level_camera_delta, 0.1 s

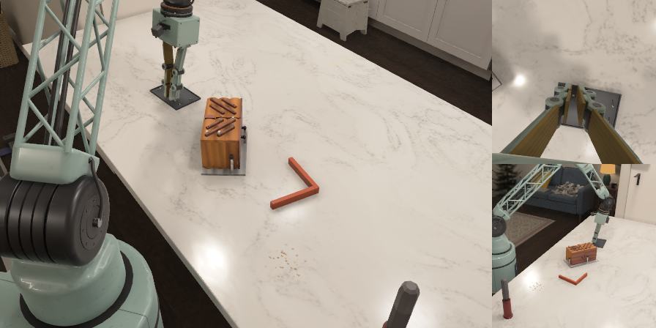R -229 776 1253, -14 98 -13, -71 -1 71, 11. Base. Camera 822, 0 65 76, 100 0 0

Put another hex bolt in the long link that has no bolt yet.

R499502500 B500500500
